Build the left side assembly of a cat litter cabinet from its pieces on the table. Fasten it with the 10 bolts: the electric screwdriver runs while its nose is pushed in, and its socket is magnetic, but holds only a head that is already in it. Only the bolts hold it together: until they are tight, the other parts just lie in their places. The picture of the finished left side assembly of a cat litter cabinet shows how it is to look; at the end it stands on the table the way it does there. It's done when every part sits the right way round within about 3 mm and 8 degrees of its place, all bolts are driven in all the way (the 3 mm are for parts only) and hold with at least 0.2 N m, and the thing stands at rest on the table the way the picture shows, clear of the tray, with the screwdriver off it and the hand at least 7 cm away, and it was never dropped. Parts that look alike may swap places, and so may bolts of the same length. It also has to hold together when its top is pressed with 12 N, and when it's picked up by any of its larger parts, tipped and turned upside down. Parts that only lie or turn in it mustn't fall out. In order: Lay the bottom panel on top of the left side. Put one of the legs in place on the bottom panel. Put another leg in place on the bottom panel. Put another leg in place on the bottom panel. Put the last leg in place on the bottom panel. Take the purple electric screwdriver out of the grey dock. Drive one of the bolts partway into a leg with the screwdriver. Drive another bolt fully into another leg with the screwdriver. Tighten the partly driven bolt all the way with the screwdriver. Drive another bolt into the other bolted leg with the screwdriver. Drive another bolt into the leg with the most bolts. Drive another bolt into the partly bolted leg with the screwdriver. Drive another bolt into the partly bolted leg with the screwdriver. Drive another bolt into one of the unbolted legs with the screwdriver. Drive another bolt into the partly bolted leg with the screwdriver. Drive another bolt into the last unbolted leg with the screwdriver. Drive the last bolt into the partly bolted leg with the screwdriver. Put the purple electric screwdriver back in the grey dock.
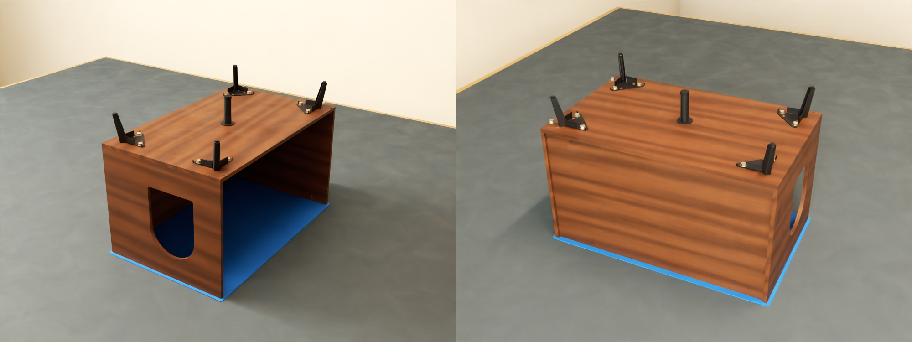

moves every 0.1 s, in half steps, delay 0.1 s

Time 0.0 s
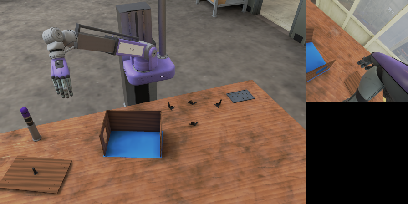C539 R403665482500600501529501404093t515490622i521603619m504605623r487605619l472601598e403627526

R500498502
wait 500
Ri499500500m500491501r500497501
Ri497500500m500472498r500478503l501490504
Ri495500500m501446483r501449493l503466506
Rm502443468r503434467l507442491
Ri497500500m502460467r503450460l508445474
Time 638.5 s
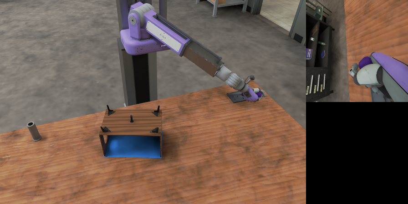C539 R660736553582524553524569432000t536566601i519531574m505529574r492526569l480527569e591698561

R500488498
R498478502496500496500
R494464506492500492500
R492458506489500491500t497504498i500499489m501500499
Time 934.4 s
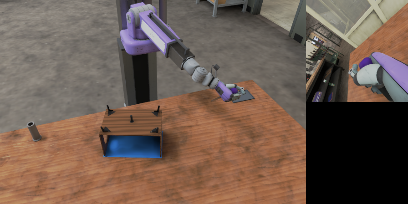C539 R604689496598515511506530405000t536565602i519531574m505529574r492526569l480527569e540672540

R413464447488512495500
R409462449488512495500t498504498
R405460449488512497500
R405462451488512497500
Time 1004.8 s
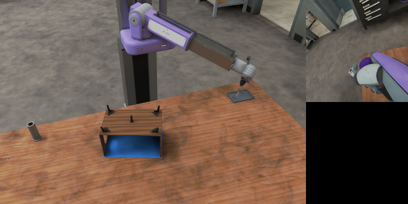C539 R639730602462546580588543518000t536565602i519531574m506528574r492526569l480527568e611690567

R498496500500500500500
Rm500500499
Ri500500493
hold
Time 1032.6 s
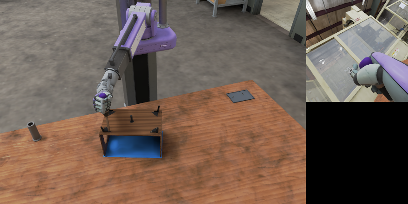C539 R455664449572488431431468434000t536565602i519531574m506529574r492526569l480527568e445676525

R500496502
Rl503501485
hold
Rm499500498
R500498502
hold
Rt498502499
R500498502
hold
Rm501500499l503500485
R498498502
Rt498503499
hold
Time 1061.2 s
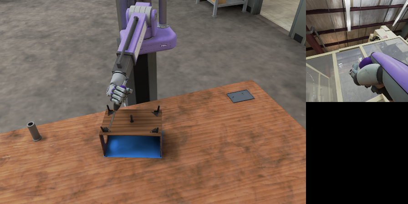C539 R475666466576493436453426452000t536565602i519531573m506528574r492526569l480527568e455684533

R557492525502484498500
R572496532504480498500
R584496539504478498500l503500485
R593500545504476498500
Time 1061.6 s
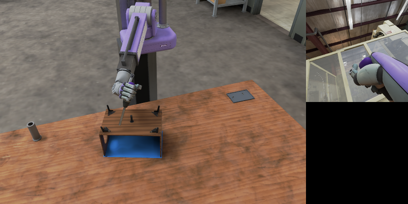C539 R489664472583492445457429445000t536565602i519531574m506529574r492526569l480527568e463683536

R595502551506472498500
R597504553506472500500m500501499
R595506553506472500500
R593506553506472500500
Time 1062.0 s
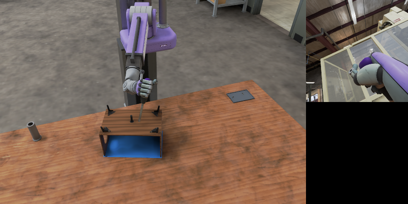C539 R509665482592492461466432435000t536565602i519531574m506529574r492526569l480527568e475683542

R595506557506470500500
R593506557506470500500
R591506557506470502500
R587508557506470502500
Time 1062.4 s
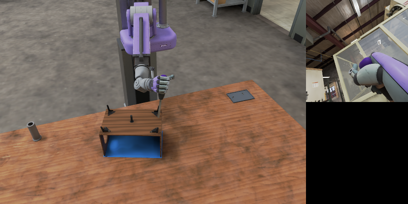C539 R529667494598491480479435427000t536565602i519531574m506529574r492526569l480527568e486683546

R585512555506470502500l503501485
R585512557506470504500i502499494m500500498
R585512559506468504500
R585514559506468504500
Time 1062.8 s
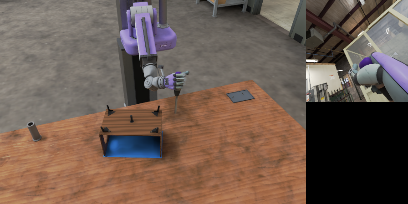C539 R547670507600492500495439421000t536565602i519531574m506529574r492526569l480527568e496684550

R585516559506470506500
R586518561506470506500
R586522563508470506500i501499493m500499499
R584526563508472506500
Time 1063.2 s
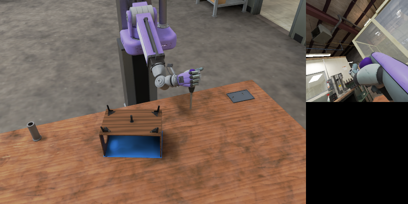C539 R565674520598493521513443419000t536565602i519531574m506529574r492526569l480527568e508686553

R586528565508470506500l503500485
R584526565508470506500
R580524564506470506500
R578524566508470506500
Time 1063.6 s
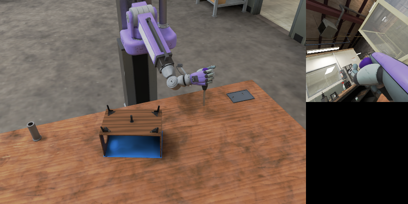C539 R583679534591494540532449420000t536565602i519531574m506528574r492526569l480527568e521690556

R578526566508472506500
R580526564508472506500m500500498
R582526564508470506500t498503498i500499493l502500485
R580526568508468506500
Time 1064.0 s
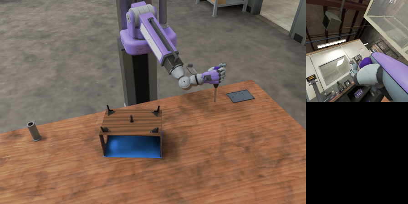C539 R599685548581492557549455425000t536565602i519531574m506528574r492526569l480527568e535694558

R576526570508470506500
R576526570508470506500m500501499
R576526568508470506500
R574524566508472506500r500503484
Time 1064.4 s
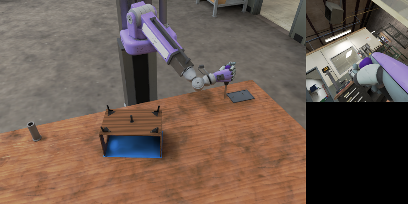C539 R615691563567490573565462435000t536566601i519531573m505529574r492526569l480527568e552699561

R568522564506474506500
R555520555506478506500l503501485
R543520546504482504500
R530522532502488504500
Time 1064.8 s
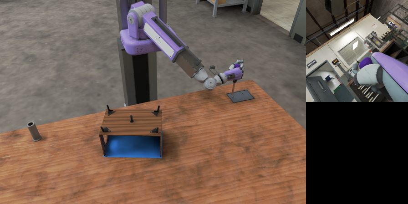C539 R628696576554487583577468445000t536566601i519531573m505529574r492526569l480527568e565704565

R517526521500492502500i501499493
R507524510500496502500
R500518504m500500498
hold
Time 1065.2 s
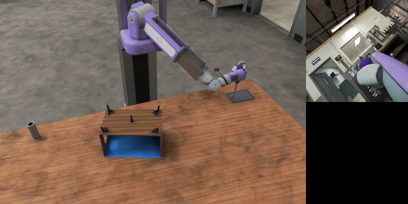C539 R632701580549486586580469449000t536566601i519531573m505529574r492526569l480527568e568708565

R496500500
Rm500499499
R498498500496500500500
hold
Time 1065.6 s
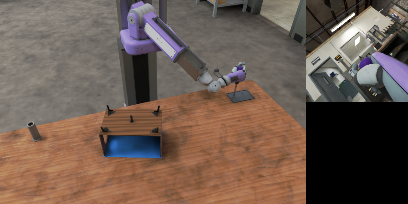C539 R631702580549486586580469449000t536566601i519531573m505529574r492526569l480527568e568709565

hold
Rt498502499
hold
Ri502499494
Rm500500498
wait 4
Rm500501499
Ri501499494
Rt498503499
Rl502500485
hold
hold
hold
Ri500499493
Rm501500499l503500485
hold
hold
hold
Rm500499498
hold
Rt498504498
Rm499500499
Ri501499494
hold
hold
R496498500
R494498502
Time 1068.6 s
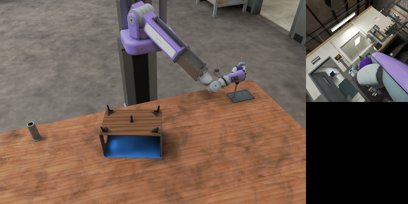C539 R631702580549487586580469449000t536565602i519531574m505529574r492526569l480527568e568709565

R494500502
R494500502l503501485
R494500500
R496500500m501500499
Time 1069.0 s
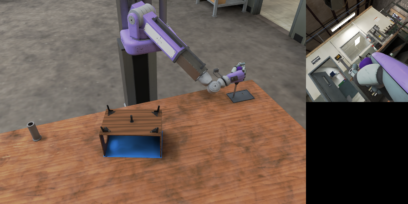C539 R631703580549487586580469449000t536565602i519531574m505529574r492526569l480527568e568709565

R496500500
R498500502i502499494
hold
hold
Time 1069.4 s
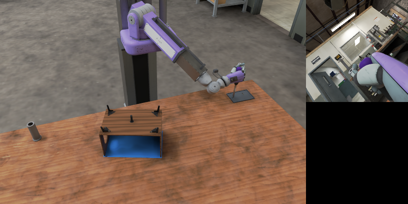C539 R630703580549487586580469449000t536565602i519531574m506529574r492526569l480527568e567710565

hold
R496498500l503500485
hold
Ri501499493
R498498502m499501498
hold
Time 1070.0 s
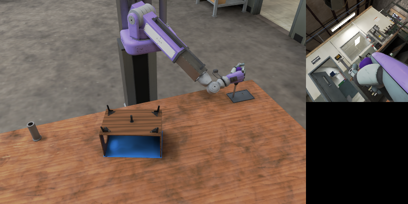C539 R630703580549487586580469449000t536565602i519531574m506529574r492526569l480527568e567710565

R498500500
R498500500
Rm500500499l502500485
R498496500
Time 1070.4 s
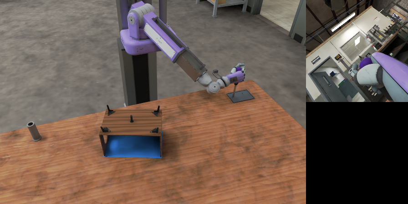C539 R630704580549487586580469449000t536565602i519531574m505529574r492526569l480527568e567710565

R498496500
Ri500499493
hold
Rt498503497
Rm501499499
Rl503501485
hold
Rt498502499
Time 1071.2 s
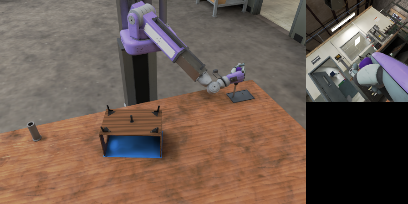C539 R630704580549487586580469449000t536566600i519531573m506529574r492526569l480527568e567710565

Rm500500498
R498498500i501499493
R498500500500498500500t499502500
R496500498500492500500
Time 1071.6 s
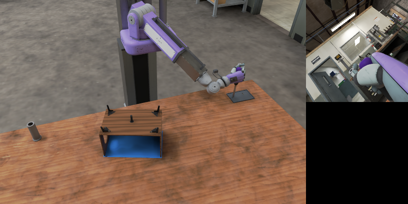C539 R630704580549487586580469449000t536566600i519531573m506529574r492526569l480527568e568710565

R494500494500486500500
R491500488500478500500
R487498485500474500500
R487498483500472500500i501499494
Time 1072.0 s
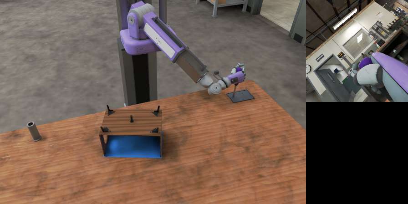C539 R629704579539487591586469459000t536565602i519531573m506529574r492526569l480527568e570711558

R485498483500470500500
R487498483500470498500m499500499
R487498483500472498500
R487498485498476500500
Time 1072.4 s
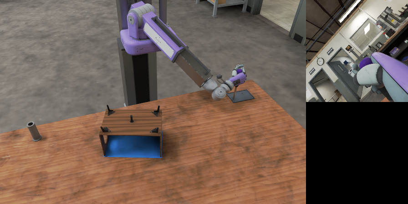C539 R626704576520486597592469477000t536565602i519531573m505529574r492526569l480527568e575711549

R489498487498480500500r499503484
R494498492500488500500l502500485
hold
hold
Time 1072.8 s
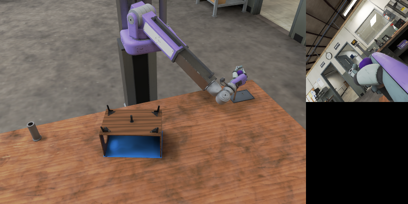C539 R624704574509487599594470488000t536565602i519531573m505529574r491526569l480527568e578711544

Rt498503498m501500499
hold
hold
Rl503500485
Rt498503499r500503484
Rm500501499
hold
hold
hold
hold
hold
hold
Rm499500498
hold
hold
Rt498504498m500499498
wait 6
Rm501500499
hold
Rl503501485
hold
hold
hold
hold
R498492500t498503498
R498480500m499500499
